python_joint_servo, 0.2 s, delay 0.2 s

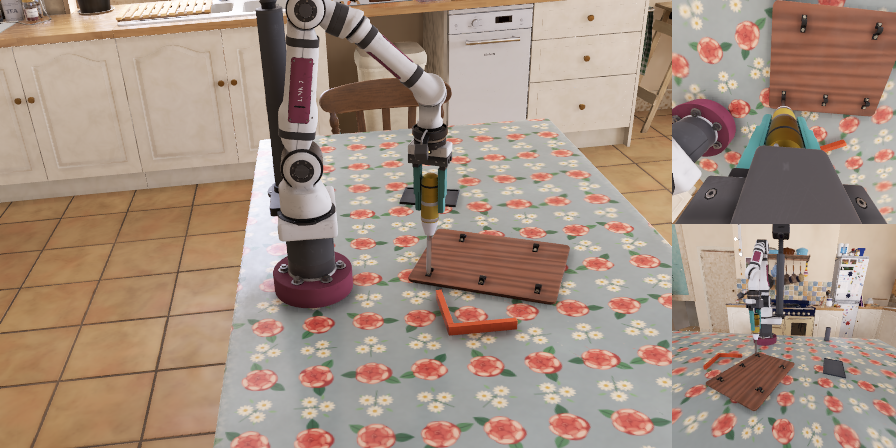R joints 0 1 133 -13 54 -80, 255 2 174, 0 2 -100, 90 -44 -1, 36. Camera 45 -1306 819, 1 89 -46, 100 -4 -7
arm.servo_j([0.007, 0.012, 2.325, -0.233, 0.949, -1.391])
arm.gripper.move(0.036)

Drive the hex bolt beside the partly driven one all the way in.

arm.servo_j([0.086, -0.031, 2.374, -0.148, 0.908, -1.513])
arm.gripper.move(0.026)
